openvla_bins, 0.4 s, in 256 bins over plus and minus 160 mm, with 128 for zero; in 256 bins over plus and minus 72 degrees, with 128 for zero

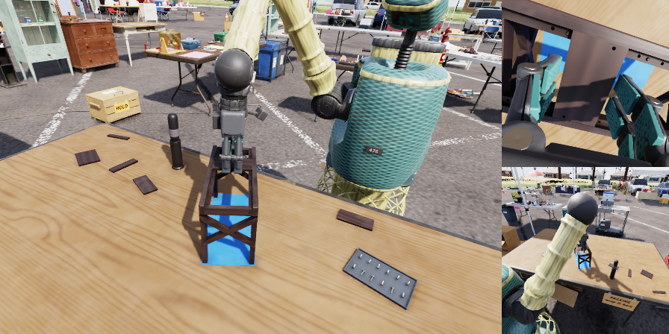R -48 -18 720, -5 85 53, 1 53 -85, 63. Base. Camera 564, 5 -85 -53

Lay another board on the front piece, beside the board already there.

128 125 127 128 128 128 145 128 128 128
